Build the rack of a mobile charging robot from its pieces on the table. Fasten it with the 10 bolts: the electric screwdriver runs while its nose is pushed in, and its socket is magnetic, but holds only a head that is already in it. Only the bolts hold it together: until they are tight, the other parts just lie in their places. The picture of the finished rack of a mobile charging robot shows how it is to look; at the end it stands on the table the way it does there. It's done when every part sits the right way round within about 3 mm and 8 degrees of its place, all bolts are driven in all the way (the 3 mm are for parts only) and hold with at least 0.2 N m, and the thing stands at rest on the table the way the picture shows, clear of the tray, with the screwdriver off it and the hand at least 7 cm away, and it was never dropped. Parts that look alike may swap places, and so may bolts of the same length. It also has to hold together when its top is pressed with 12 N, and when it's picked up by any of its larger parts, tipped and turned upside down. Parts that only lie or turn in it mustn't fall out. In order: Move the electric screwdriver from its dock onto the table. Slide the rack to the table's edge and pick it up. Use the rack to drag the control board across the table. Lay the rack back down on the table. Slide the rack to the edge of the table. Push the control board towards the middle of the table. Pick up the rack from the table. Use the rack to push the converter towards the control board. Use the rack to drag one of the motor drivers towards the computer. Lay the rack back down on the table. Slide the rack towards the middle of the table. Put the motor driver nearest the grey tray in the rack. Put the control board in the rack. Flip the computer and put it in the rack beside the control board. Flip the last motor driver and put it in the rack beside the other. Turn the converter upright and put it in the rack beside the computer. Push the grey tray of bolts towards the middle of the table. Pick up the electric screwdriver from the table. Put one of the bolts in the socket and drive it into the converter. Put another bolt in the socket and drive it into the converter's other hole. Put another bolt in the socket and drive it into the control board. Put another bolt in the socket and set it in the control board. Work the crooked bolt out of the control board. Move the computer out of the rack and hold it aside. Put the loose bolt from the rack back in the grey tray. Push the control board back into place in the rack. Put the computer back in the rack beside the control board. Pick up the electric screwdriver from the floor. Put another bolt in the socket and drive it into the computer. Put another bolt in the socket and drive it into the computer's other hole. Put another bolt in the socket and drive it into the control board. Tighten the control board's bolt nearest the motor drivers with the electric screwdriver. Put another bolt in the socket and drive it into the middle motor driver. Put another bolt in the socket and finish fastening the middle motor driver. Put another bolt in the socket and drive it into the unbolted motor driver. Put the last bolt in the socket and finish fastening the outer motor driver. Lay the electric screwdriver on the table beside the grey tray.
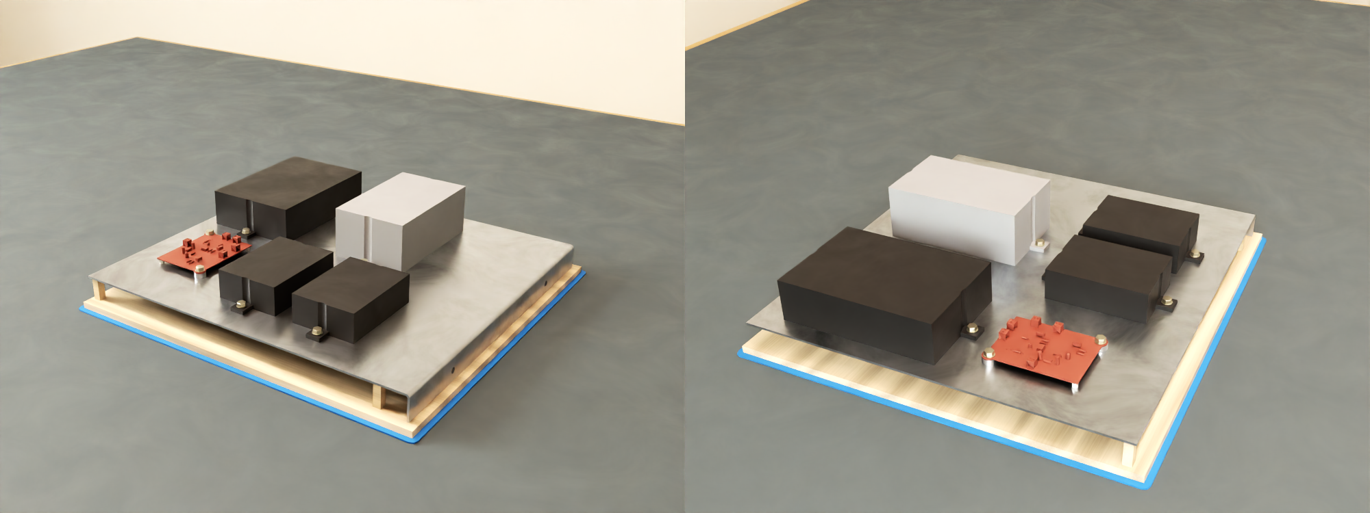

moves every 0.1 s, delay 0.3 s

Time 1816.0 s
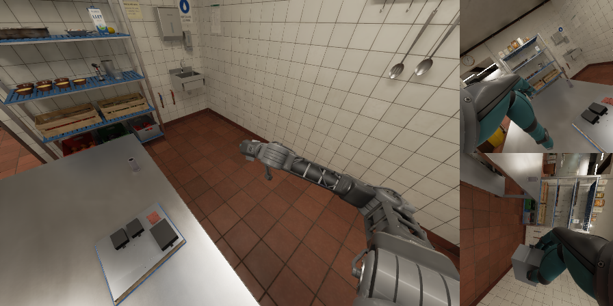C541 R527616385530557576407500537032t516522624i524569625m506569625r490543556e617608307 L385599249476586544542550424096t515512623i521395624m504394626r488393622e414601124 E455542

E586520
hold
hold
hold
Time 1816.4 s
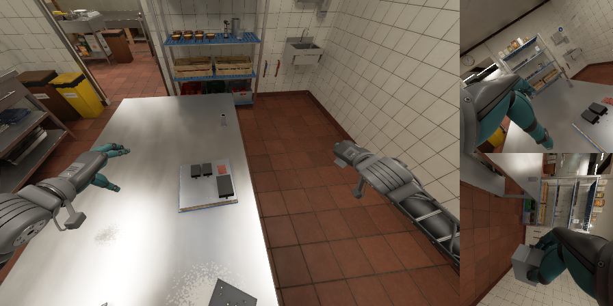C549 R613613342569557544446500584032t516522624i524569625m506569625r490543556e640604227 L417595314506586550490550414096t515512623i521395624m504394626r488393622e368597196 E490550

hold
hold
hold
hold
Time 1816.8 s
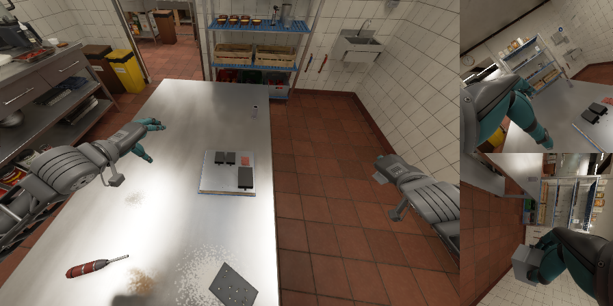C552 R636611316577557528466500594032t516522624i524569625m506569625r490543556e637602197 L440594333517586547471550419096t515512623i521395624m504394626r488393622e365595228 E500552

hold
hold
hold
hold
hold
hold
hold
hold
hold
hold
hold
hold
hold
Rt501530491
hold
hold
Rt501529491
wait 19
R496499501499501501500 L502499499500501501500
R491498501498503502500 L504498496501503502500i499500500r500501500
R483495501496506504500 L507495492502506503500i499500500
R476493501495508506500 L510493489503509504500i500499500
R475492501494509507500 L512492488503510504500t500498501i501501501
